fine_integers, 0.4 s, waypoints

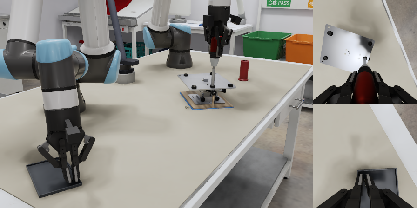R 438 -735 30, 20 -12 -97, -48 -88 1, 9. L 494 -84 218, -2 0 -100, 88 -47 -2, 38. Camera 962 -1166 433, -52 78 -34, 83 56 0
43848,-73531,3048,29553,-7556,3532,902,49380,-8424,21844,-26849,-16107,274,3780

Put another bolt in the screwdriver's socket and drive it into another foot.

43866,-73532,2956,29626,-7484,3498,1000,49374,-8379,21448,-26854,-16109,176,2803
